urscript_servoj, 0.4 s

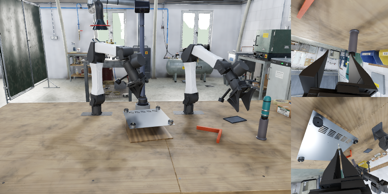R joints 47 1 93 63 75 -9, 256 -36 170, 6 45 -89, -86 48 18, 6. L joints -34 -8 120 20 78 -10, 394 492 136, 72 23 -66, -31 95 -1, 62. Camera 1451 -45 502, -96 4 -27, 4 100 0
servoj([0.8154, 0.0249, 1.6286, 1.0987, 1.3076, -0.1496]) # right
rq_move(235) # right
servoj([-0.5949, -0.1363, 2.0913, 0.3522, 1.3593, -0.1773]) # left
rq_move(43) # left

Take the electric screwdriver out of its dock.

servoj([0.8008, -0.1037, 1.7870, 1.0909, 1.4969, -0.0423]) # right
rq_move(255) # right
servoj([-0.6527, -0.0292, 2.0827, 0.2111, 1.4471, -0.1051]) # left
